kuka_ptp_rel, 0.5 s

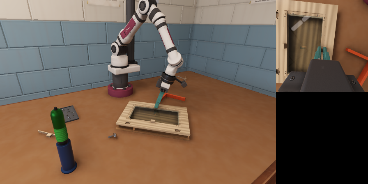R joints -14 40 107 -26 54 144, 335 48 49, -18 -21 -96, -72 70 -1, 7. Camera 873 -397 426, -78 48 -40, 52 86 2

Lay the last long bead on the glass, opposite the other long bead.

PTP_REL {A1 0.19, A2 0.20, A3 -0.34, A4 0.33, A5 0.48, A6 -0.78}
GRIP(21.8)
